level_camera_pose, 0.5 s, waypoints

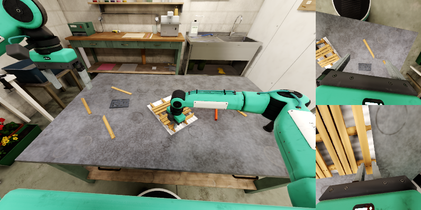R 97 538 386, -1 100 0, 54 0 -84, 21. L -314 218 333, 0 100 0, -100 0 5, 110. Base. Camera 594, 0 69 72, 100 0 0
R524635346499600500554500416021 L421554333500600500400500505110 B500500500

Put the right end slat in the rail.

R524637346499600500555500416000
